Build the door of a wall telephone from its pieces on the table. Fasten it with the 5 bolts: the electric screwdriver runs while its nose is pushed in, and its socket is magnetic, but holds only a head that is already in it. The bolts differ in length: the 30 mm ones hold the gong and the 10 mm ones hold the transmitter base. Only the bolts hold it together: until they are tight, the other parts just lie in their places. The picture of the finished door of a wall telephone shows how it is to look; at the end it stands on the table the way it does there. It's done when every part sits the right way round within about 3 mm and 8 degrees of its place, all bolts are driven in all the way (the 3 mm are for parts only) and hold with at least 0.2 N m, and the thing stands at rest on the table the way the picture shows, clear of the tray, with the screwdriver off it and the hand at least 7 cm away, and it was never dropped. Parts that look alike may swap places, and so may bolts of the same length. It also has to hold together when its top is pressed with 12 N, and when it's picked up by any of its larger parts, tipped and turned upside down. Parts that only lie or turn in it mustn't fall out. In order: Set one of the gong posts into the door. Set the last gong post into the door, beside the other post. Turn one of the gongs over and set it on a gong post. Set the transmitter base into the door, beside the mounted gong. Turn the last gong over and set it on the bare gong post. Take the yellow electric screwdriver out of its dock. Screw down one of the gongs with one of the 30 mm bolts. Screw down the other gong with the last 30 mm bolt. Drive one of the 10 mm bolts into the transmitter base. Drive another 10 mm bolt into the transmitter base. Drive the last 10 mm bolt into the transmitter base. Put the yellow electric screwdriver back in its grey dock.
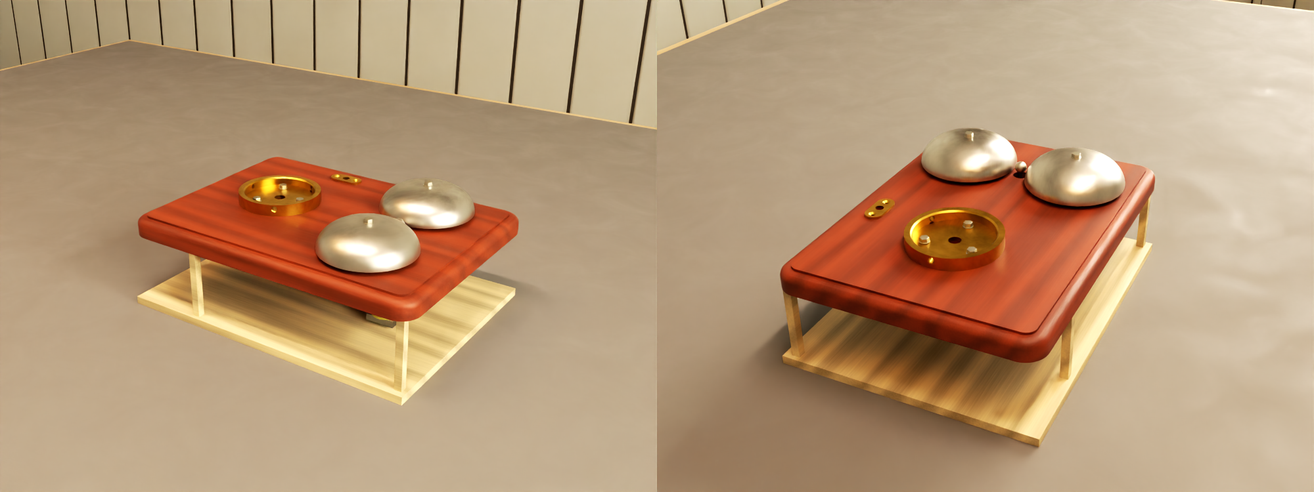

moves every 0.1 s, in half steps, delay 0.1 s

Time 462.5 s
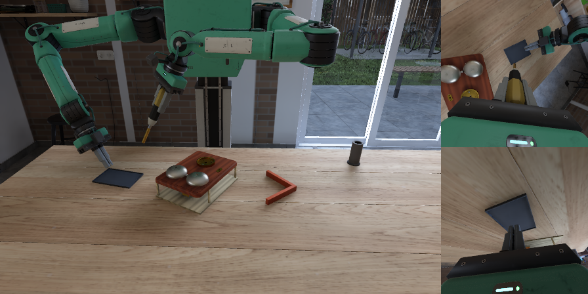C526 R401623467550584477545498589002e329522541 L447570465453588502444469577028e566522451

R505494506495464490500 L450542508502500521500
R505494506495464490500 L457540504499500516500
R505494506495466490500 L463538505500500508500
R503494505497470491500 L469538507e468524503
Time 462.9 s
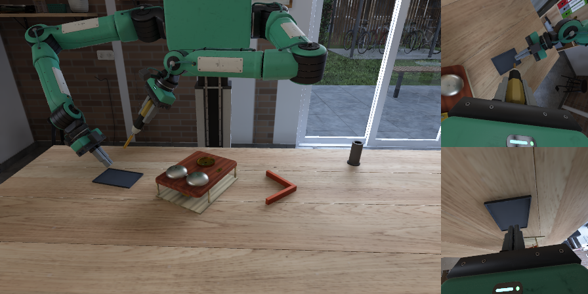C526 R401622468562578491516499599002e330525538 L434580467440580503450460577028e559536454

R501496504497482495500 L471536506
L474532504
L478528504
L485524502
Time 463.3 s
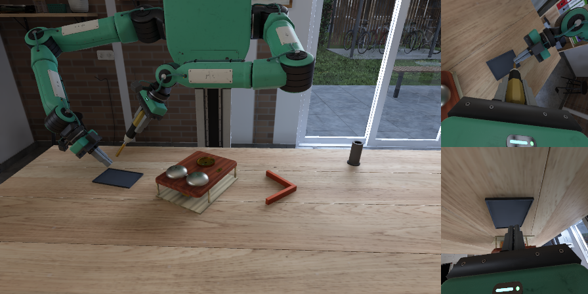C526 R401622469565576496505500600002e330526537 L428588468440580503450460577028e553539454

L493512502
R502496501 L499500502
hold
hold
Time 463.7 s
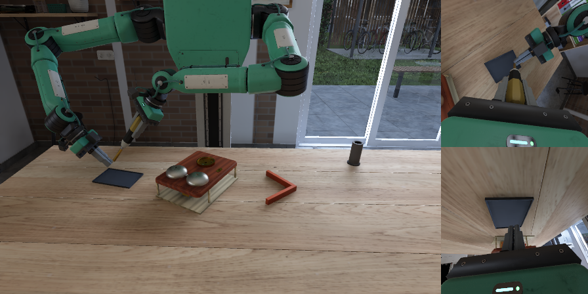C526 R401622468565576496505500600002e330526537 L425591467440580503450460577028e551541455

hold
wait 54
L499498502
L497498503
L494498505
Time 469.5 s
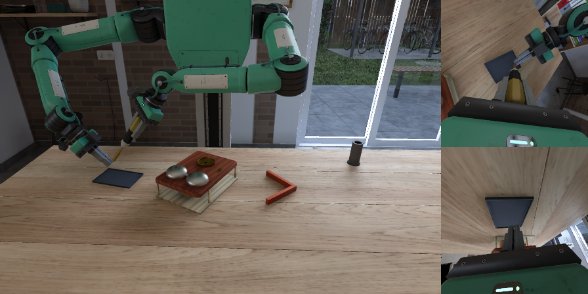C526 R401622468565576496505500600002e330526537 L425591467440580503450460577028e551541455

L497500503499500502500
L499500502
L499500502
L499500502
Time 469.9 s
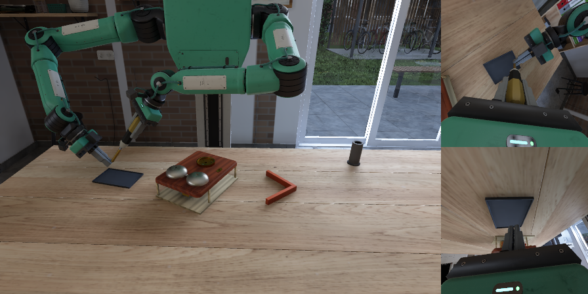C526 R401622468565576496505500600002e330526537 L424592468440580503450460577028e550542455

L499500502
hold
hold
hold
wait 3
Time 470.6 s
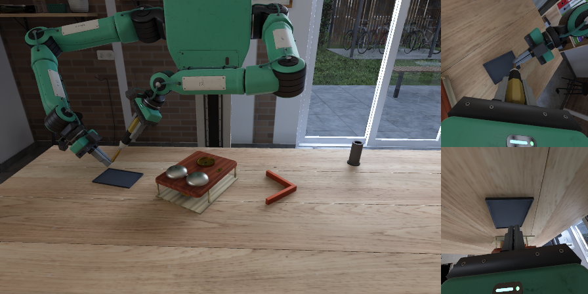C526 R401622468565576496505500600002e330526537 L424592468440580503450460577028e549542455

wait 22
L499500502
L497502503
L495506503
L495508503
L497506503
L497504503
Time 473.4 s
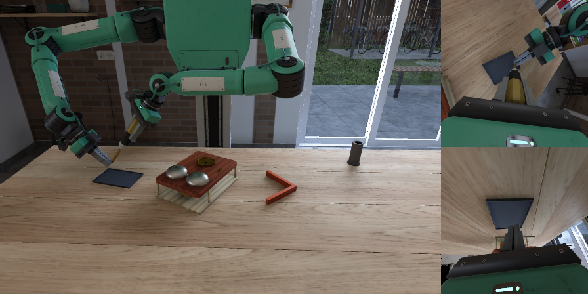C526 R401622469564577496505500600002e330526537 L423593468440580503450460577028e548543456

L501498502
L506494502
L508494502
hold
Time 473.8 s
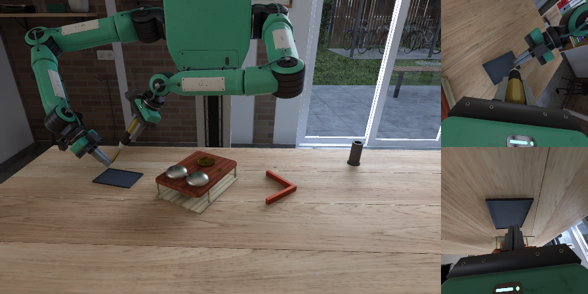C526 R401622469564576496505500600001e330526537 L423593468440580503450460577028e549543456

L501496502
hold
hold
hold
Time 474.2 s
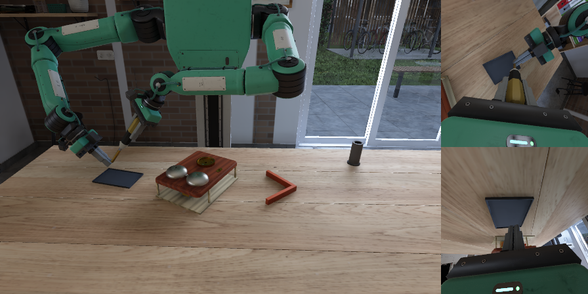C526 R401622468565576496505500600001e330526537 L423593468440580503450460577028e549543455

hold
hold
hold
hold
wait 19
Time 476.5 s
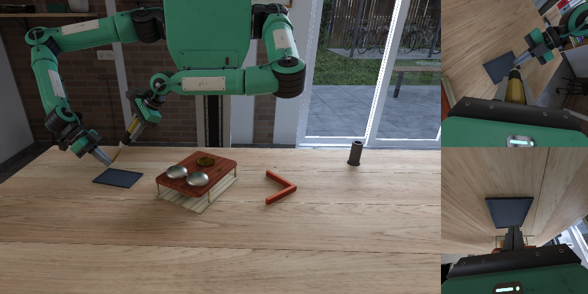C526 R401622468565576496505500600001e330526537 L423593468440580503450460577028e549543455

hold
hold
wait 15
R504498501500500500514
R504498501500500500509
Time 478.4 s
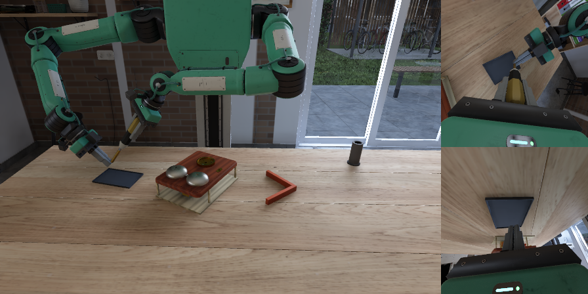C526 R401622468565576496505500600001e330526537 L423593468440580503450460577028e549543455

R501498502
hold
R495492503 L508490502
R485478502 L521474500e516480495
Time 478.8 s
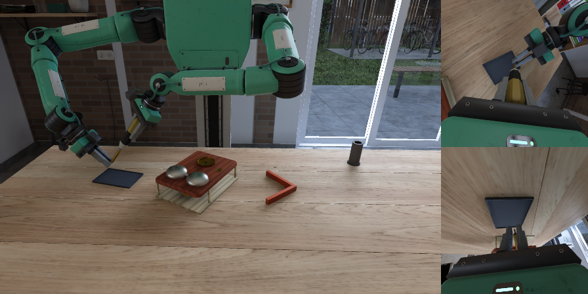C526 R402622468565576496505500600010e330526537 L423593468440580503450460577028e549543455

R472458502 L540460498499502496500
R463436503 L561450498496508486500
R465430504 L578450499494512477500
R474440503 L586450499494516471500
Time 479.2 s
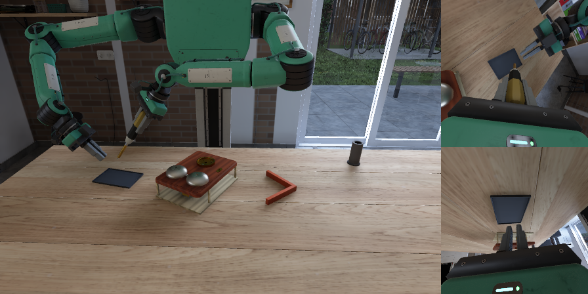C526 R395613469565576496505500600010e329521542 L431586467444583503450463579028e555535453

R484460504 L590452500495516469500e531422488
R493480502 L592452499495516469500
L595454498493516469500
L597462496493516469500
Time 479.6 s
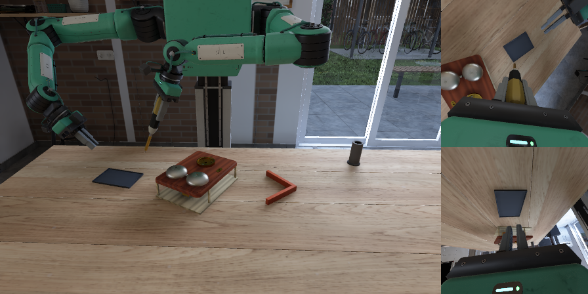C526 R391604469565576496505500600010e328516547 L450575466464593505453478586028e562519451

L599472497493516469500
L601482497493516469500e536450507
Re501504496 L597498496494516471500
L582516498495514475500
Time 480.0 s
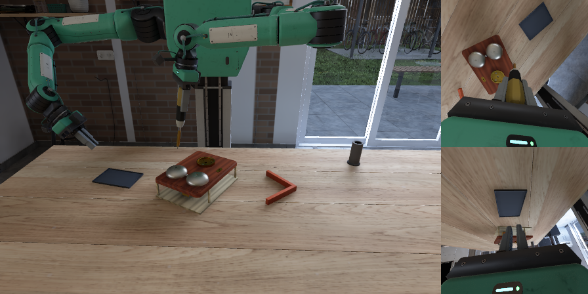C526 R391604469565576496505500600010e328517547 L472570465487599502461493592028e571507452

L559528499497510482500
L531540501499504489500
L510532501
hold
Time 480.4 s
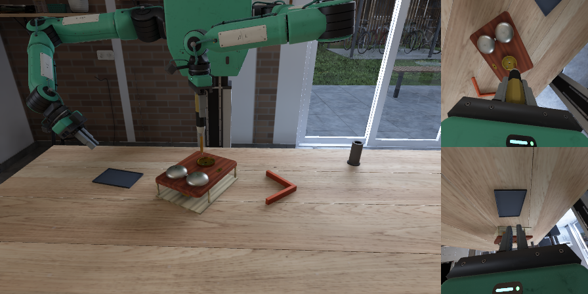C526 R391604469565576497505500600010e328517547 L484576464501600501467500594028e575506452

hold
hold
hold
hold
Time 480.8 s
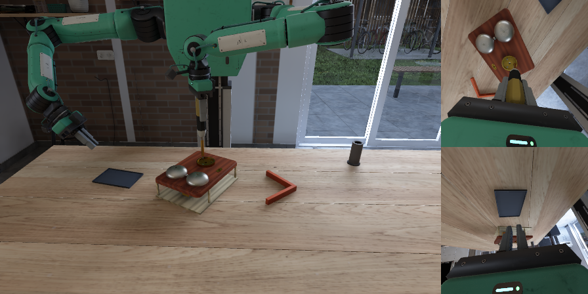C526 R391604469565576496505500600010e328517547 L485578464501600501467500594028e575507452

L502498501
hold
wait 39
L504500501
L504504499
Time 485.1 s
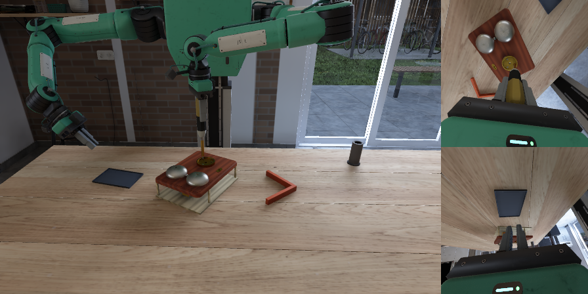C526 R391604469565576496505500600010e328517547 L485578464501600501467500594028e575507452

L504504501
L502502501
L502502501
L502500501
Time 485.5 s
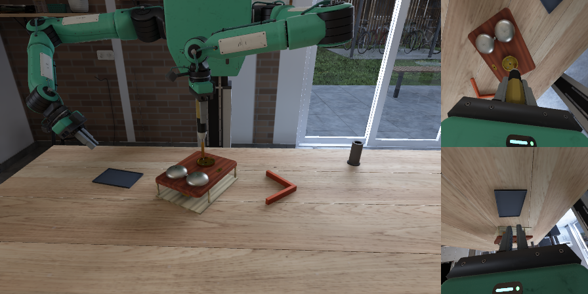C526 R391604469565576496505500600010e328517547 L485579464501600501467500594028e575508452

L503500503
L503500505
L505500506
L506500502
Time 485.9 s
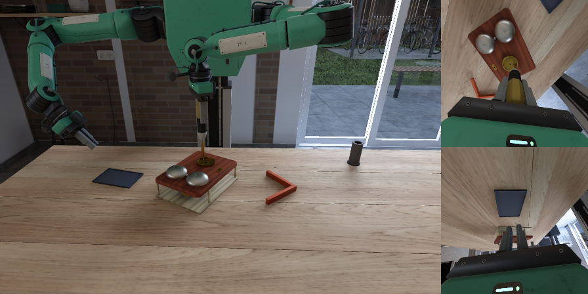C526 R391604469565576496505500600010e328517547 L485579464501600500467500594028e575508453

L502502501
L498498501
L499498502
hold
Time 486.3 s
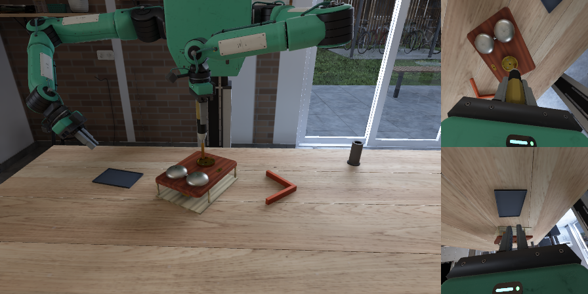C526 R391604469565576497505500600010e328517547 L485580464502600501467500594028e575509452

L504500501
L504500501
L504502501
L504502501498500499500
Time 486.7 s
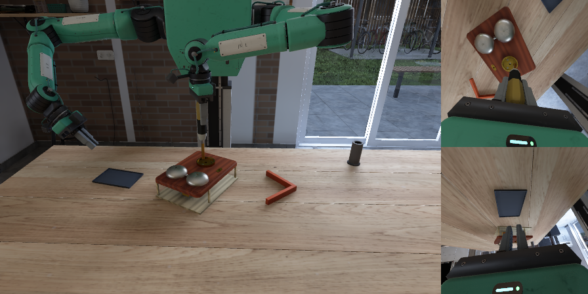C526 R391604469565576496505500600010e328517547 L485581464501600501467499594028e575509453

hold
L502502501
R502498501 L502504501
L502506501
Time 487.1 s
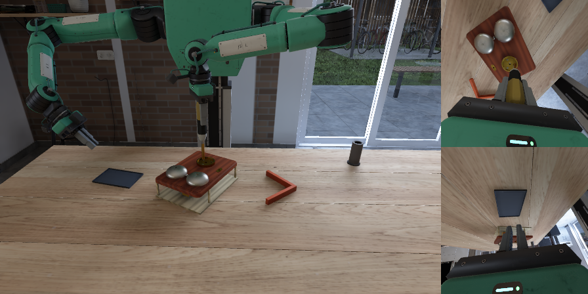C526 R391604469565576496505500600010e328517547 L485581464501600501467500594028e575509452

L502506501
L501506502
L501506502
L501506502
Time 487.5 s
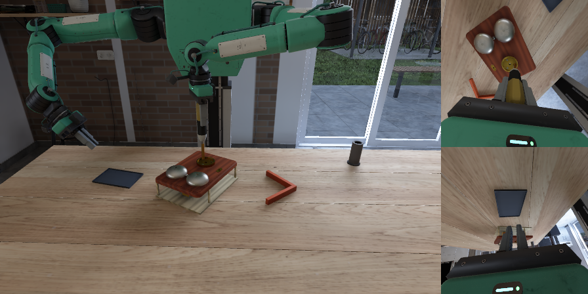C526 R391604469565576496505500600010e328517547 L485582464502600501467500594028e575509452

L502506501
hold
hold
hold
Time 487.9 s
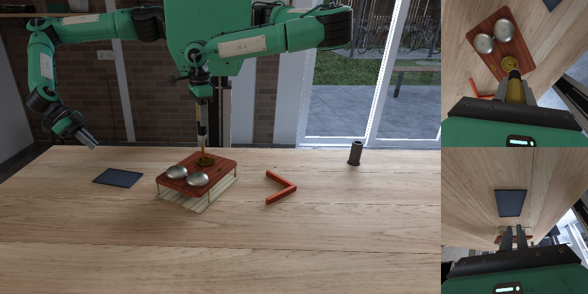C526 R391604469565576496505500600010e328517547 L485582464502600501467500594028e575510452

hold
hold
hold
hold
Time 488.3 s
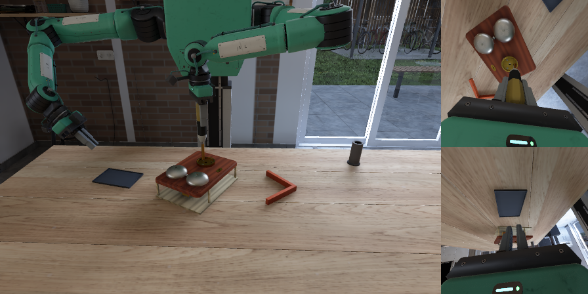C526 R391604469565576496505500600010e328517547 L485582464502600501467500594028e575510452

hold
hold
L502506501
hold
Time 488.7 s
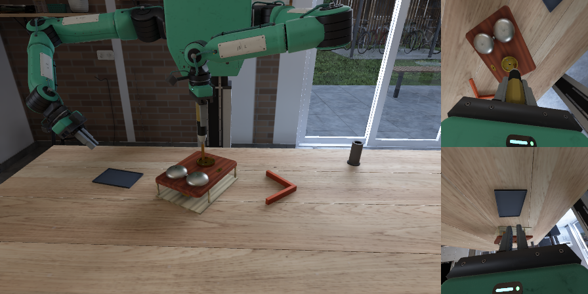C526 R391604469565576496505500600010e328517547 L485582464502600501467500594028e575510452

hold
hold
hold
hold
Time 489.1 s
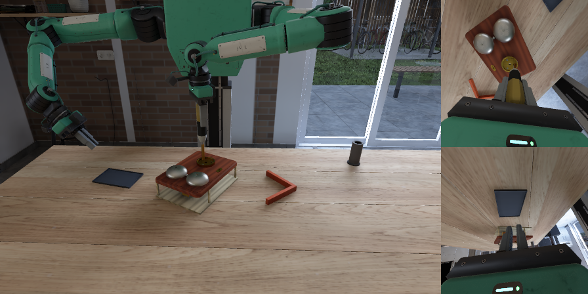C526 R391604469565576496505500600010e328517547 L485582464502600501467500594028e575510452

L502506501
hold
hold
hold
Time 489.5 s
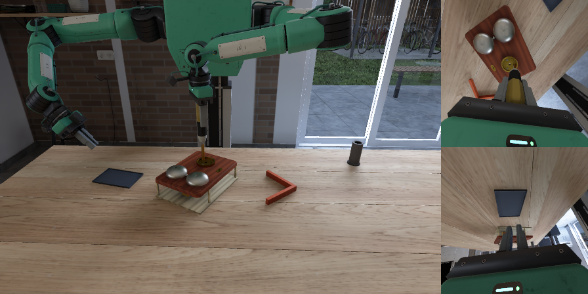C526 R391604469565576496505500600010e328517547 L485582464502600501467500594028e575510452

hold
hold
L501504502
L501506502
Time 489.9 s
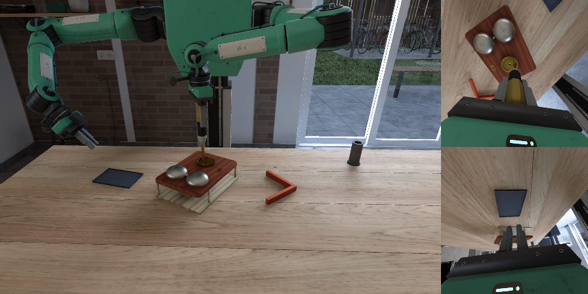C526 R391604469565576496505500600010e328517547 L485583464502600501467500594028e575510452

hold
L502504501
hold
hold
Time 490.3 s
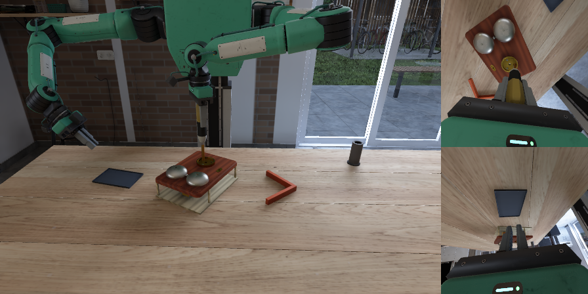C526 R391604469565576496505500600010e328517547 L485583464502600501467500594028e575510452

hold
L504504501
hold
hold
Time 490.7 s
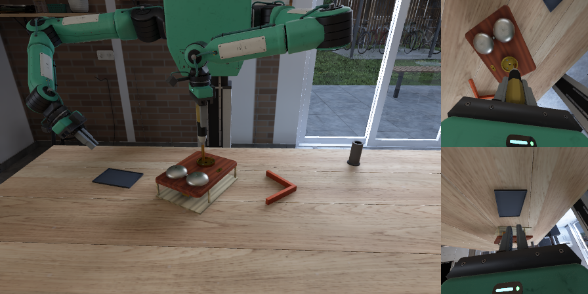C526 R391604469565576496505500600010e328517547 L485583464501600501467500594028e575510452

L502504501
hold
hold
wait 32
L502492501
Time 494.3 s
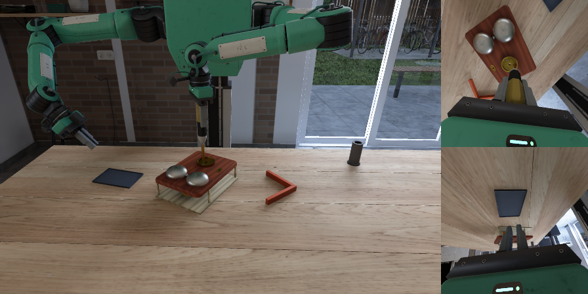C526 R391604469565576496505500600010e328517547 L485583464502600501467500594028e575510452

L502478501
L508458502498492501500
L515436507498482501500
L546444514500474500500
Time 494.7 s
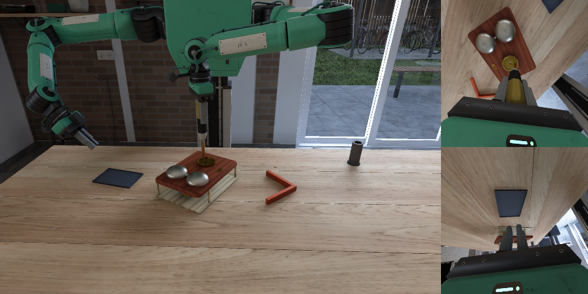C526 R391604469565576497505500600010e328517547 L486576464501600500463500593028e577506453

L584468519500470500500e580478526
Re499502496 L602484521500468500500
L604490521500468500500e601492547
Re500510500 L602490516502468501500
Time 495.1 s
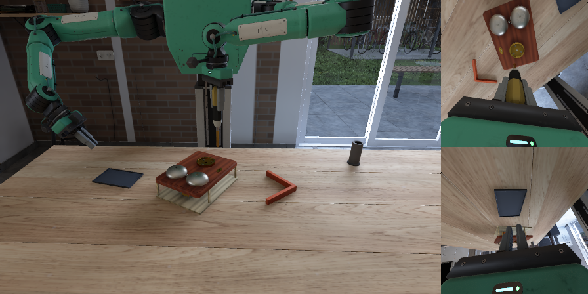C526 R391604469565576496505500600010e328516546 L500570467501600500445501583028e592503458

L599484505501468498500
L592488480501466498500
L585494449500466500500
L586494443500466500500
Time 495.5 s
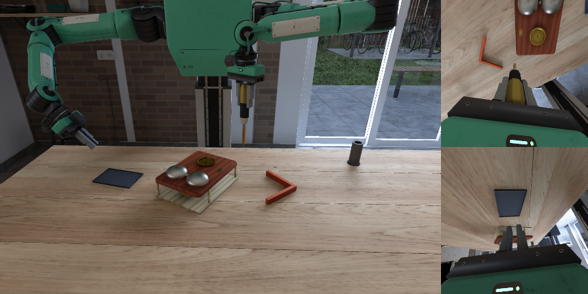C526 R391604469565576496505500600010e328517547 L524568465501600501424500565028e617502474

L593498455500466500500
L603498477500468500500
L607496497498470499500
L608498510499470498500e564504593
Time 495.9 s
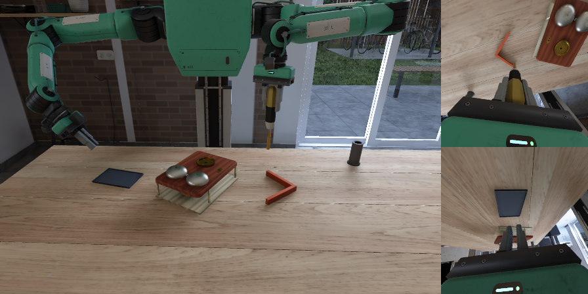C526 R391604469565576497505500600010e328517547 L542568456500600501411500546028e629503487

Re501502496 L607500514501468498500
L605496518500468500500e553508600
Re500496492 L606492524500468500500
L605496534500468500500e539518610
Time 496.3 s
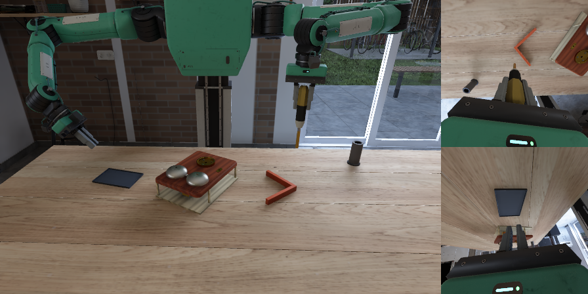C526 R391604469565576496505500600010e328516547 L565567459500600501403500524028e643504509

Re499508502 L598494541500468500500
L594492548501468498500
L590494555501470498500
L587492556498470499500
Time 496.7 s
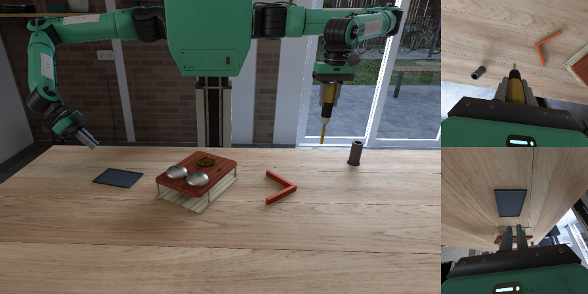C526 R392604469565576496505500600010e328517547 L588567467500600501400500499028e651509535

L589494558500470500500e501518613
Re501502496 L589492557501470498500
L592492555501468498500e486522600
L590494555500468500500
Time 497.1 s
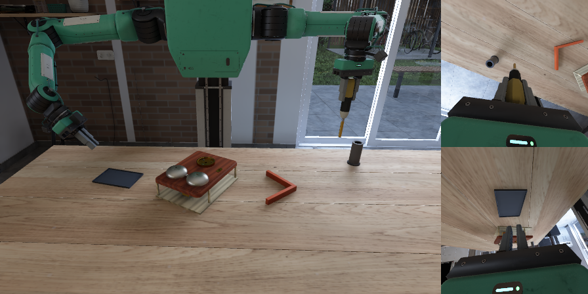C526 R392604469565576497505500600010e328517547 L607566479500600501403500476028e652511561

L586498553500470500500e478524585
L572514545500476500500
L551538532500482500500
L528558519
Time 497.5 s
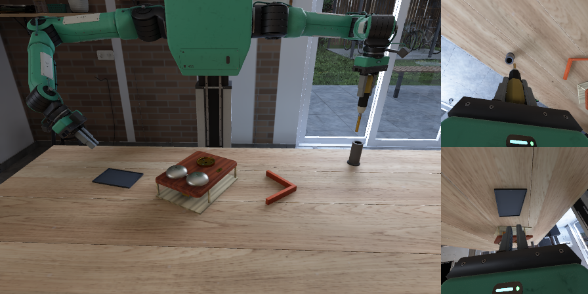C526 R391604469565576496505500600010e328516546 L626567490499600501411500455028e647516580

L508568507e500500500
Re500502500 L499574502
L496574499e505500483
L496566501
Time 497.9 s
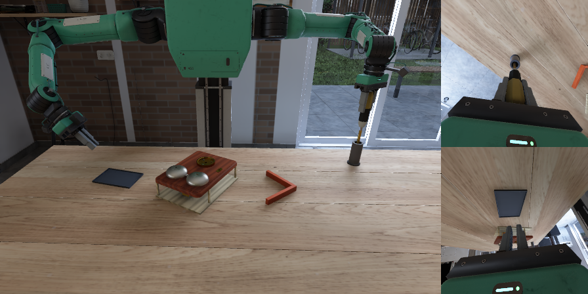C526 R392604469565576497505500600010e328517547 L630583492500600501412501452028e647515582

L499554504
L499530504
hold
hold
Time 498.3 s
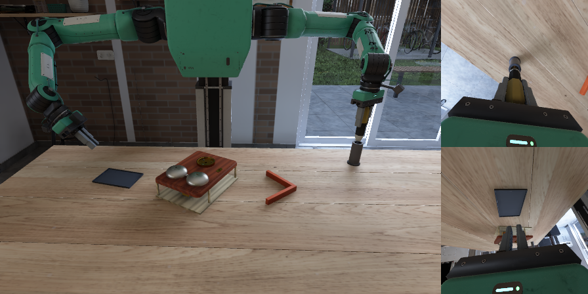C526 R392604469565576496505500600010e328517547 L629595492500600501412500452028e648514579

hold
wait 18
L502498501
hold
L502502501
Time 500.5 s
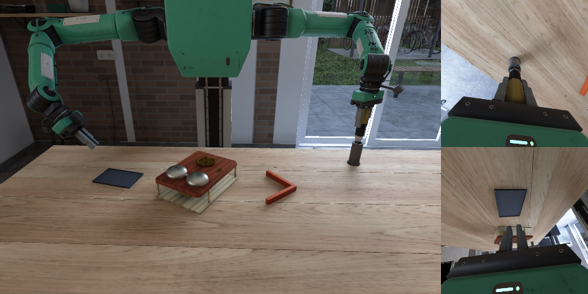C526 R391604469565576496505500600010e328517547 L629595492500600501412500452028e648514579

L502504501
L500506500500498500500
L499508502
L499508502
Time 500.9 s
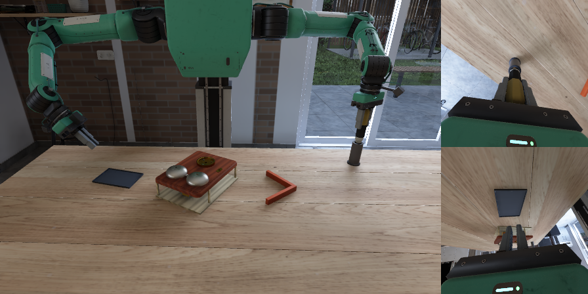C526 R392604469565576496505500600010e328517547 L630597492500600501413501451028e648514578

L499504502
L499502502
L499502502
hold
